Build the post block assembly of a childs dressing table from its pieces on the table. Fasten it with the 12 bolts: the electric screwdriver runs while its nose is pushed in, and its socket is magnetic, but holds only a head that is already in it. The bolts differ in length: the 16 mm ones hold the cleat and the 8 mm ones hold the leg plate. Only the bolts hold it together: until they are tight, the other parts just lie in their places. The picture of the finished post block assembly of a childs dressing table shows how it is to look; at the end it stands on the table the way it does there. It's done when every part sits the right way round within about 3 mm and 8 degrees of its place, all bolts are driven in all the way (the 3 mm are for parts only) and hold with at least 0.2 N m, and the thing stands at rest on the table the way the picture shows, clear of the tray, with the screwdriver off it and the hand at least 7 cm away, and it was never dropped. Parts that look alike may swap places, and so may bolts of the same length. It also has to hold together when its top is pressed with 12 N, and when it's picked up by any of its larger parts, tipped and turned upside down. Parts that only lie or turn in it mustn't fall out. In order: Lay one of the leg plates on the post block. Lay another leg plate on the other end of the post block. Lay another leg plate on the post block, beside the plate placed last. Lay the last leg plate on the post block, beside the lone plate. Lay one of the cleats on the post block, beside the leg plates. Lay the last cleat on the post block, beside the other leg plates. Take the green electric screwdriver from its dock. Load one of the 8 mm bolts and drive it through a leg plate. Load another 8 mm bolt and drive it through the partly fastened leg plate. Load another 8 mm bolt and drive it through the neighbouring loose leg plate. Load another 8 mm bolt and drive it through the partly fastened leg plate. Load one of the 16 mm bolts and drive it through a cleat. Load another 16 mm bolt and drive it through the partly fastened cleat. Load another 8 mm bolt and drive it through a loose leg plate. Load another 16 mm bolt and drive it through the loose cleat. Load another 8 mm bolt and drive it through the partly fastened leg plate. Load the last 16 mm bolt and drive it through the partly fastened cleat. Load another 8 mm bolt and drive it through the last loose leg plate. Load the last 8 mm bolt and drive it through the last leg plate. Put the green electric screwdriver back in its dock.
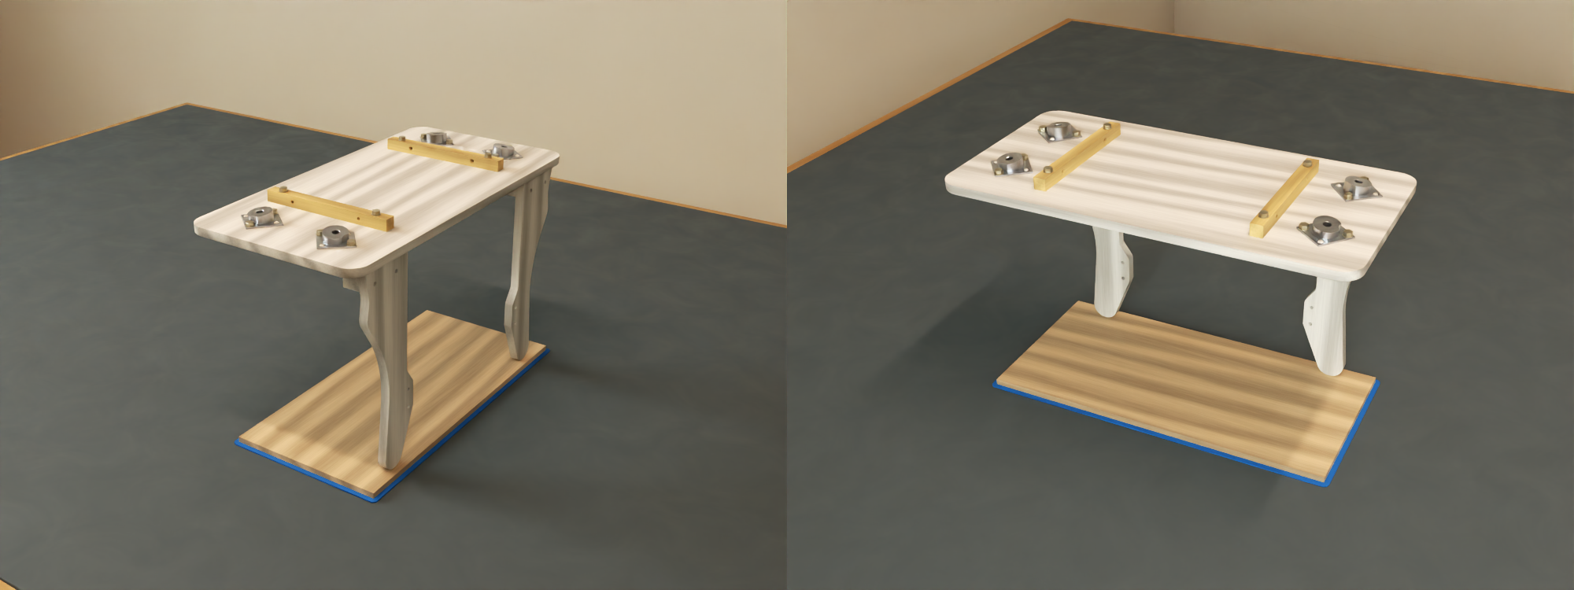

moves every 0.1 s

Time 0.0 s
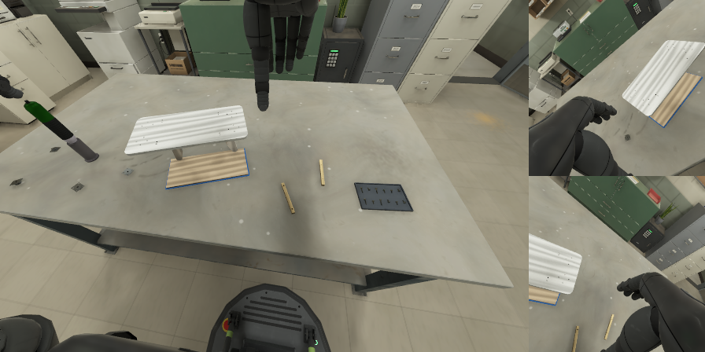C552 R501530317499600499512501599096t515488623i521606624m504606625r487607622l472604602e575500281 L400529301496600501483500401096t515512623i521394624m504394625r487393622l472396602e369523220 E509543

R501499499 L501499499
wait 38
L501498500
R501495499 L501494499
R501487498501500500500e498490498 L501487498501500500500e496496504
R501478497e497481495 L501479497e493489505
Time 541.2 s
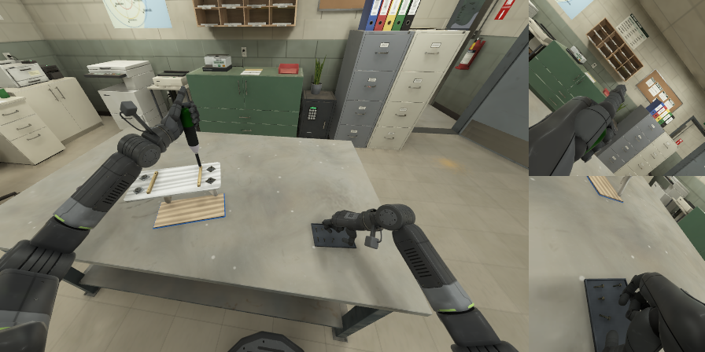C541 R568646333497600496424501565021t516521607i517571608m507543574r490540566l478539559e603615250 L454549389590497544544517412000t565405580i522458578m505460577r489464576l471455576e388587284 E507538

Rt501509499i501489500
Rt501506500i501495500
Rt500504500i500497500
Rt499500500i500498499
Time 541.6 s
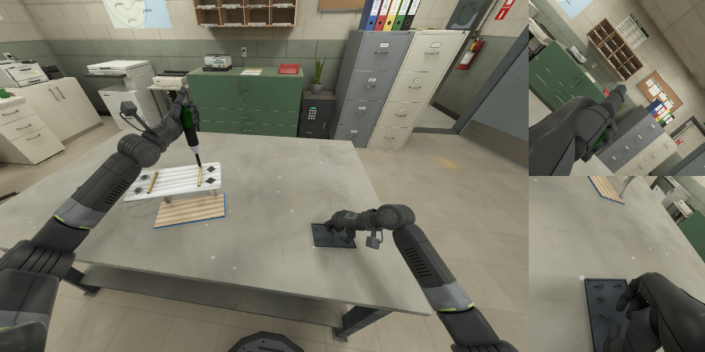C541 R568646333497600496423500564006t517531607i518562608m507543574r490540566l478539559e603615250 L454549389590497544544517412000t565405580i522458578m505460577r489464576l471455576e388587284 E507538

Rt500501498i501492497m500500499r500500498l500500499
Rt501509495i502487493m500500497r500500497l501500497
Rt502514493i503485492m500500497r500500497
Rt500497502i499506503m500500502r500500502l500500501
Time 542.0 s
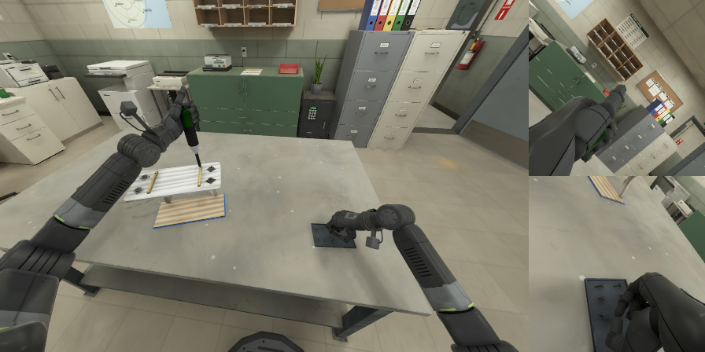C541 R568646333497600496423500564000t518538603i520550603m507543571r490540563l479539557e603615250 L454549389590497544544517412000t565405580i522458578m505460577r489464576l471455576e388587284 E507538

Rt500496502i498510505m500500502r500500502
Rm500500502
Rt500500502m500500501r500500501l500500501
hold
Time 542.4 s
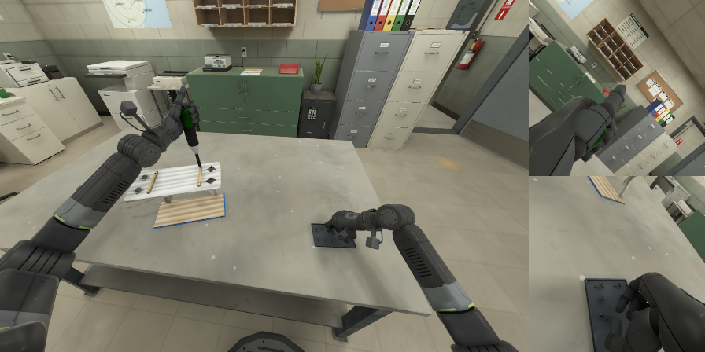C541 R568646333497600496423500564002t518534605i518560607m507543574r490540566l479539559e603615250 L454549389590497544544517412000t565405580i522458578m505460577r489464576l471455576e388587284 E507538

Rt500500501
hold
hold
hold
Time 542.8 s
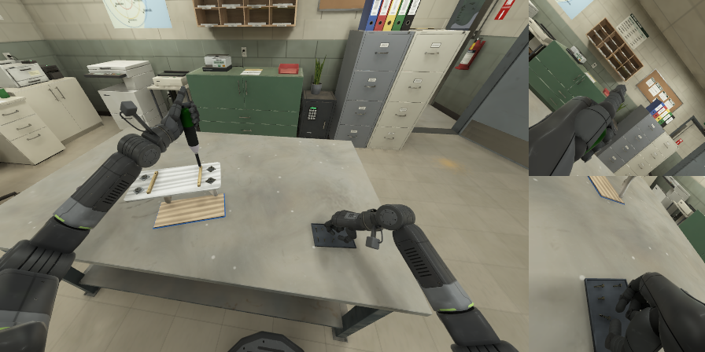C541 R568646333497600496423500564002t518534606i518560607m507543574r490540566l479539560e603615250 L454549389590497544544517412000t565405580i522458578m505460577r489464576l471455576e388587284 E507538

hold
hold
hold
hold
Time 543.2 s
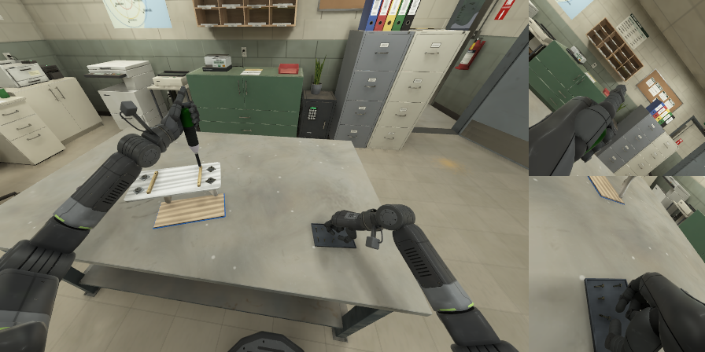C541 R568646333497600496423500564002t518534606i518560607m507543574r490540566l479539560e603615250 L454549389590497544544517412000t565405580i522458578m505460577r489464576l471455576e388587284 E507538

hold
hold
hold
hold
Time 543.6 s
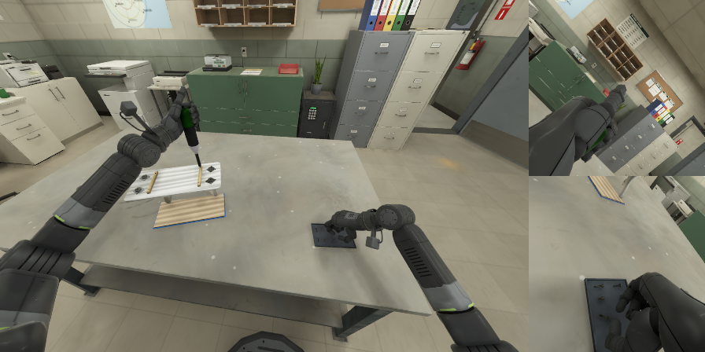C541 R568646333497600496423500564002t518534606i518560607m507543574r490540566l479539560e603615250 L454549389590497544544517412000t565405580i522458578m505460577r489464576l471455576e388587284 E507538

hold
hold
hold
hold
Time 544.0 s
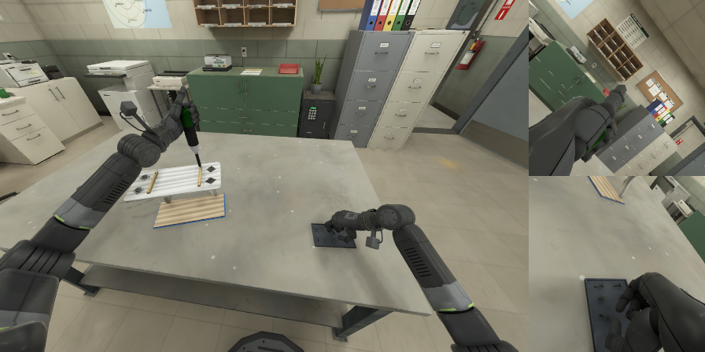C541 R568646333497600496423500564002t518534606i518560607m507543574r490540566l479539560e603615250 L454549389590497544544517412000t565405580i522458578m505460577r489464576l471455576e388587284 E507538

hold
hold
hold
hold
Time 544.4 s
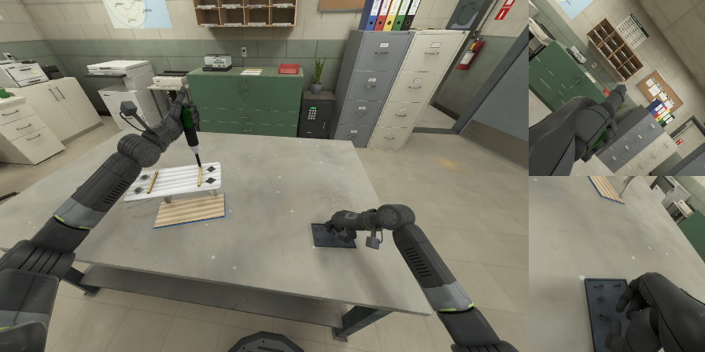C541 R568646333497600496423500564002t518534606i518560607m507543574r490540566l479539560e603615250 L454549389590497544544517412000t565405580i522458578m505460577r489464576l471455576e388587284 E507538

hold
hold
hold
hold
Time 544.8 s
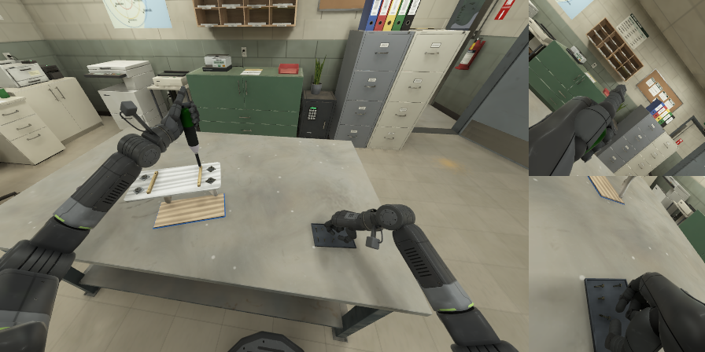C541 R568646333497600496423500564002t518534606i518560607m507543574r490540566l479539560e603615250 L454549389590497544544517412000t565405580i522458578m505460577r489464576l471455576e388587284 E507538

hold
hold
hold
hold
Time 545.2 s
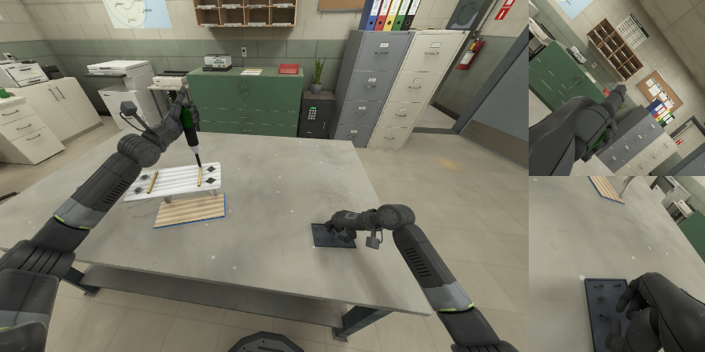C541 R568646333497600496423500564002t518534606i518560607m507543574r490540566l479539560e603615250 L454549389590497544544517412000t565405580i522458578m505460577r489464576l471455576e388587284 E507538

hold
hold
hold
hold
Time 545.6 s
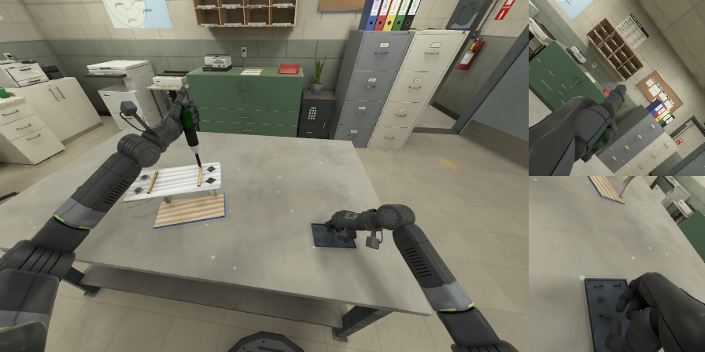C541 R568646333497600496423500564002t518534606i518560607m507543574r490540566l479539560e603615250 L454549389590497544544517412000t565405580i522458578m505460577r489464576l471455576e388587284 E507538

hold
hold
hold
hold
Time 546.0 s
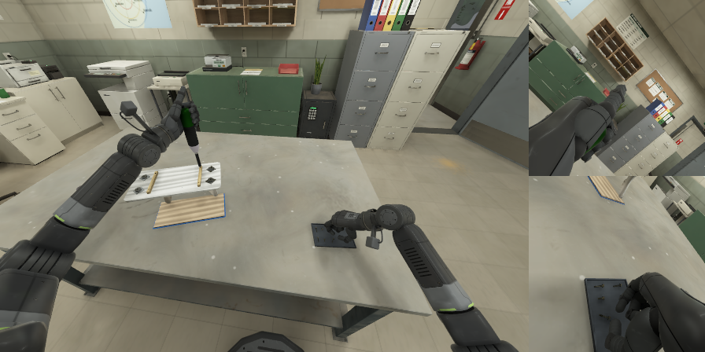C541 R568646333497600496423500564002t518534606i518560607m507543574r490540566l479539560e603615250 L454549389590497544544517412000t565405580i522458578m505460577r489464576l471455576e388587284 E507538

hold
L500506502
L499504501
L498501501
